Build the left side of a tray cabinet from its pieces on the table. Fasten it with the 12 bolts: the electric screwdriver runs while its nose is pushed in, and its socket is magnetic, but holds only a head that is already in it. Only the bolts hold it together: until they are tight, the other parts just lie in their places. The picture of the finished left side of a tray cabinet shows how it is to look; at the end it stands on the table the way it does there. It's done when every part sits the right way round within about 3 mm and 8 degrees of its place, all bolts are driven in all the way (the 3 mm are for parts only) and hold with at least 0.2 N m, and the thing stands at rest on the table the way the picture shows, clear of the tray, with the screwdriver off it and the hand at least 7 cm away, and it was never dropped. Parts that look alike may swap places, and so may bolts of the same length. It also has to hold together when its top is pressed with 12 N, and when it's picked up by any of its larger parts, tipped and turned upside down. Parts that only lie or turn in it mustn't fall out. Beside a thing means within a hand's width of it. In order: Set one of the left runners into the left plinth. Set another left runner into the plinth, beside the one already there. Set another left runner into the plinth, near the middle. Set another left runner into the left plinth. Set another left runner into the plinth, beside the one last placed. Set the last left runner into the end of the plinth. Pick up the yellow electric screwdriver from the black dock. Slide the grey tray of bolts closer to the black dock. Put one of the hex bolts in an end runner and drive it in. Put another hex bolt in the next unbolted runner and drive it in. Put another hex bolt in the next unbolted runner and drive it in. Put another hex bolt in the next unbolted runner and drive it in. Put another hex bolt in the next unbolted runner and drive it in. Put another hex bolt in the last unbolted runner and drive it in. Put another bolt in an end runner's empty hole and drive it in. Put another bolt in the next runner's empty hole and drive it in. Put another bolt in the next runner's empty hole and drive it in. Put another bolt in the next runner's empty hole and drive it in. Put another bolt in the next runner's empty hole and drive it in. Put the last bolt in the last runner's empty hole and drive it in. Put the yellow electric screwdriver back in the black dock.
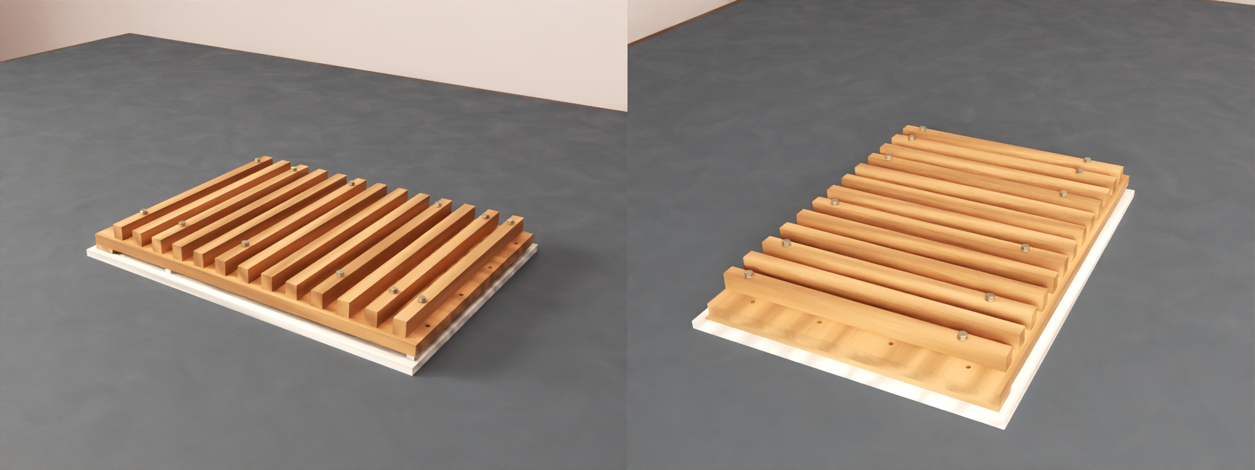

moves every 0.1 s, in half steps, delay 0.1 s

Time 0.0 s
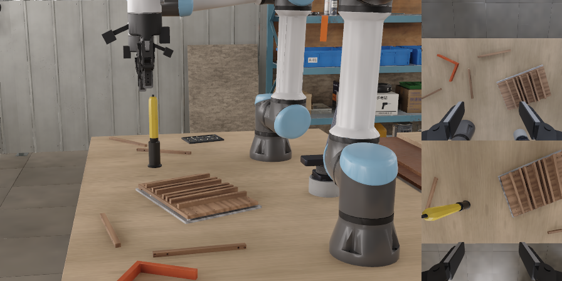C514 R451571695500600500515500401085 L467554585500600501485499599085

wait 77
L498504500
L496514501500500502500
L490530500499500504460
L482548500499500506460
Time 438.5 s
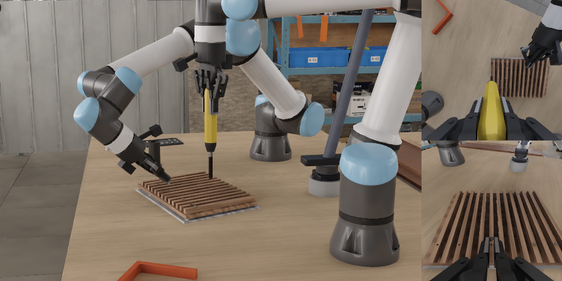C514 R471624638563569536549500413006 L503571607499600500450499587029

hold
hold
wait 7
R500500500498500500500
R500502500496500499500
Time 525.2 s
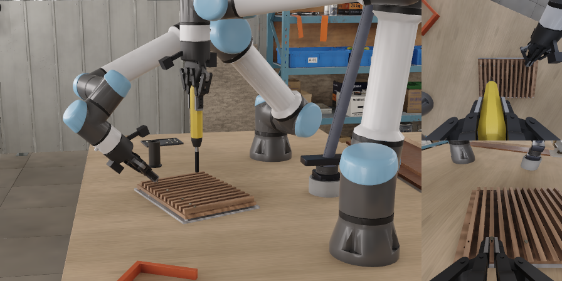C514 R462628652564569535550499413006 L494571621500600500451500587029

hold
R500504500
hold
R500504500
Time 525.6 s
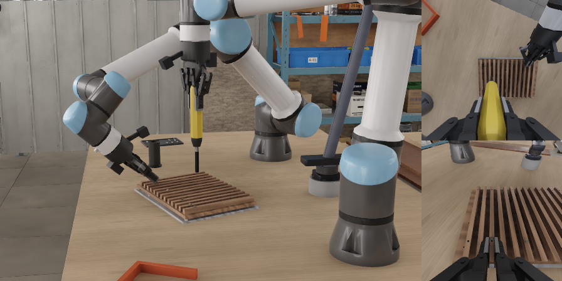C514 R462629652564569535550499413006 L494571621500600500451500587029

hold
hold
hold
hold
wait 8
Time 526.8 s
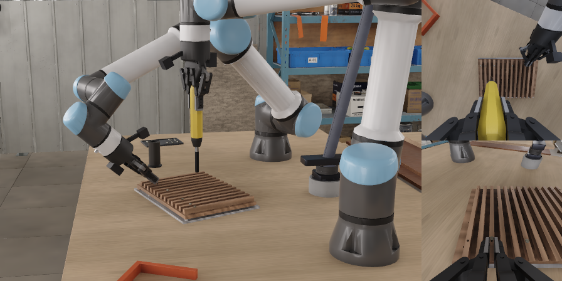C514 R462629652564569535550499413006 L494571621500600500451500587029

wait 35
R500500500500500500506
hold
hold
hold
hold
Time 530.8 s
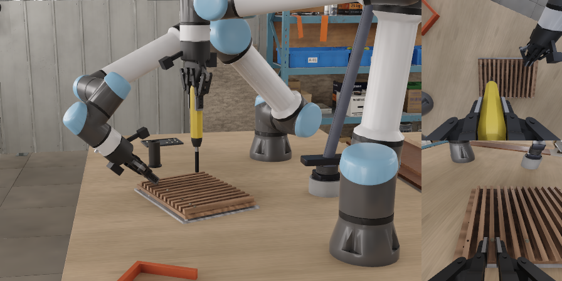C514 R462629652564569535550499413012 L494571621500600500451500587029

hold
hold
hold
R500498500 L497496505
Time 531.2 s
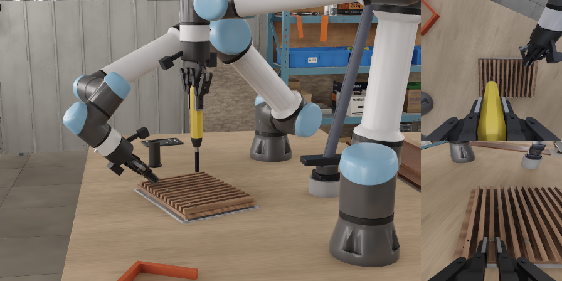C514 R462629652564569535550499413012 L494571621500600500451500587029

R500494500 L486492513
R498486502 L474488523
R497478507498498500500 L460484534
R495472517494496499500 L448486545
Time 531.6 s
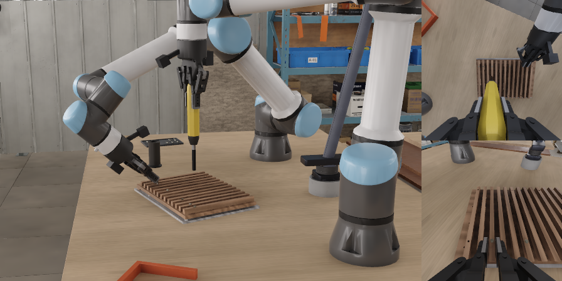C514 R462628653564569535550499413012 L491570624500600500451500587029

R488474535490494500500 L439488555
R480480555484490499500 L433494562
R472488575476484501500 L433502562
R467498590472482501500 L436516559502500502500
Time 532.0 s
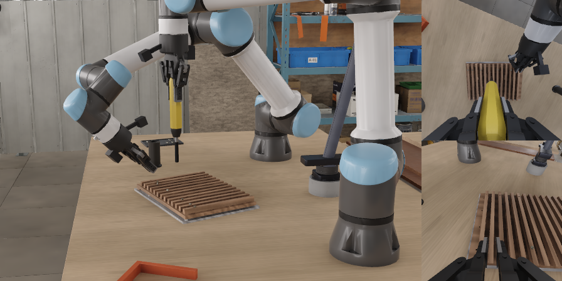C514 R459622660562571533554492416012 L478568636500600499451501587029

R466502598470480504500 L441530554
R467504600470478504500 L450540544
R466502598472478503500 L464544534
R463504601471476506500 L474544523
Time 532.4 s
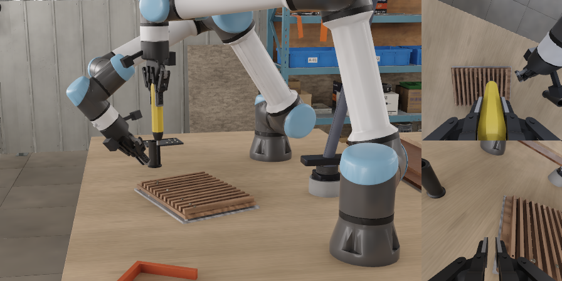C514 R452622680557578525566475429012 L465574647500600500450500587029

R465502601471476506500 L483532516
R466500598473476507500 L489518508
R462500599473476507500
R464502599473474507500
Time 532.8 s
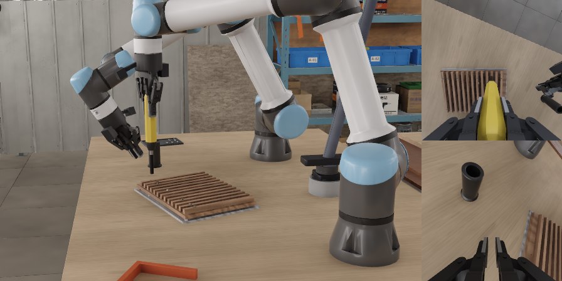C514 R444623703550585516578464448012 L461581651499600500451500587029

R470504598475474509500
R477504600475476509500 L500498500
R487504602475474509500
R501504600476474511500
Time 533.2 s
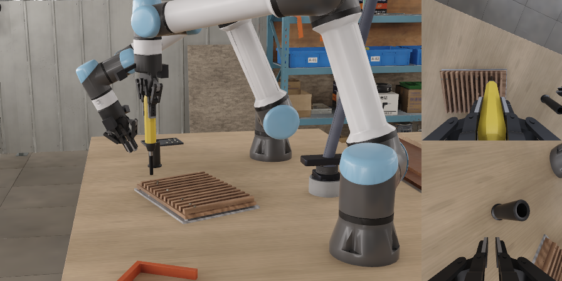C514 R437624725543590507587460472012 L461582651499600500451499587029

R513502599476474513500
R522502600478474512500
R524502601478472512500
R524504601478472512500
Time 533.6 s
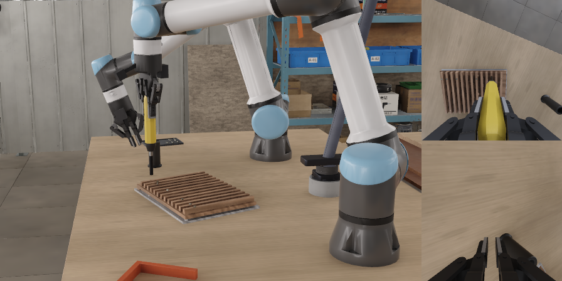C514 R439625747535594498594465497012 L461582651499600500451499587029

R524506601480472512500
R526506601480474512500
R524504603480474514500
R524504603481472516500
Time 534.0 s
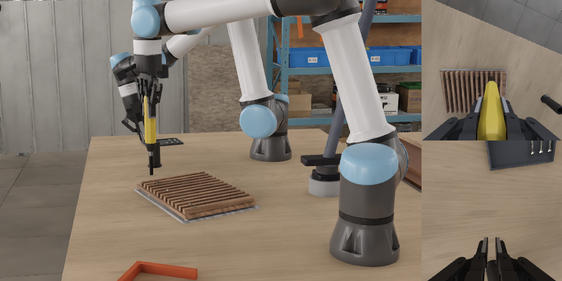C514 R445626769528595488594475522012 L461582651499600500451499587029

R524504603481472516500
R524506601483474516500
R520504592486476513500
R515502568490482510500
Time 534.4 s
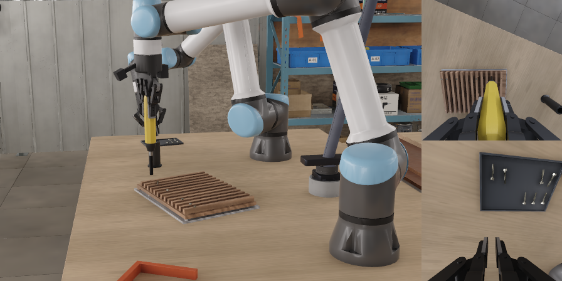C514 R450627792519596479590492543012 L461582651499600500451499587029

R511502547493488507500
R506502529495492505500 L500498500
R503500514498496502500
hold
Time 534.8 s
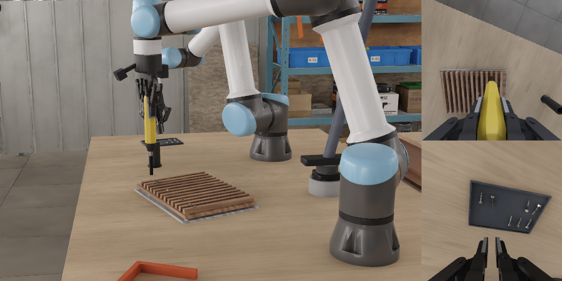C514 R453627804516595474585500553012 L461582651499600500451499587029

hold
hold
hold
hold
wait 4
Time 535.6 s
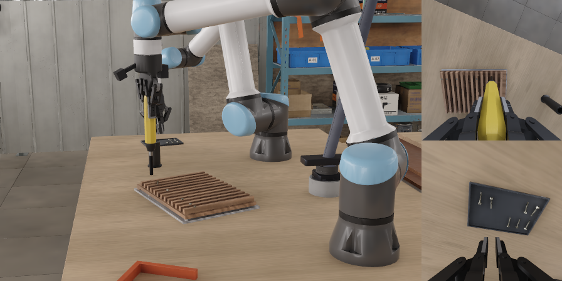C514 R453627804516595474585500553012 L461582651499600500451499587029

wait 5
L502500502
L505504503
L507506505
L509504504
L509504504
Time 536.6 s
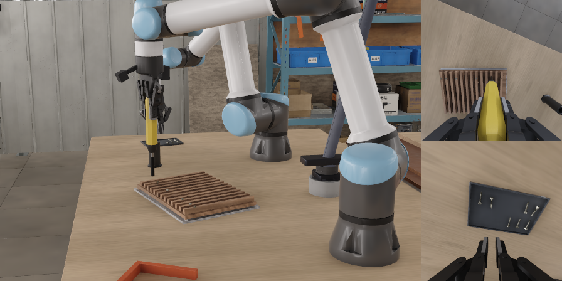C514 R453627804516595474585500553012 L462583652499600500450499587029

L507504505
L507506505
L509506504
L509506504
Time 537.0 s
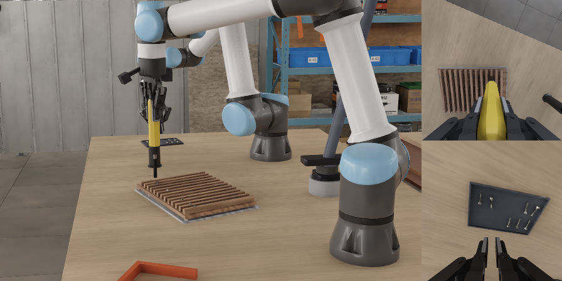C514 R453627804516595474585500553012 L463585653499600500451500587029

L505506503
L500506502
hold
hold
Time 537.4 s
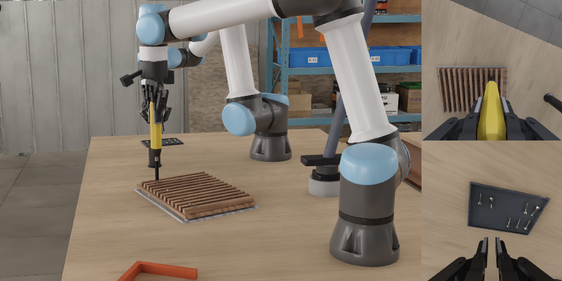C514 R453627804516595474585500553012 L464586654499600500451500587029

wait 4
L502498498
L504498497
hold
hold
hold
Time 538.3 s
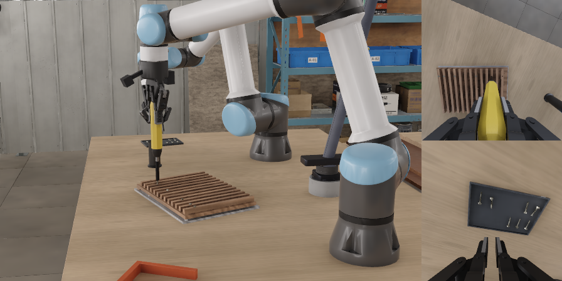C514 R453627804516595474585500553012 L465586653499600500451499587029

hold
hold
L498498500
L498498498
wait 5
L500498502
hold
